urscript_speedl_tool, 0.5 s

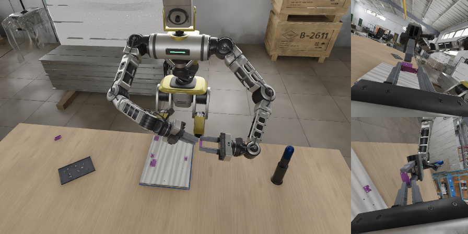R 58 670 660, 86 50 -3, 49 -85 -21, 12. L 94 696 667, -99 -12 10, 12 -17 98, 42. Base. Camera 1590, -2 63 77, 100 3 0

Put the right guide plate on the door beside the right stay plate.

speedl(in_tool([0.000, 0.001, 0.045, 0.00, 0.00, 0.00]), a=5) # right
rq_move(227) # right
speedl(in_tool([0.000, 0.000, 0.000, 0.00, 0.00, 0.00]), a=5) # left
rq_move(183) # left
set_base([0.000, 0.000, 0.000])
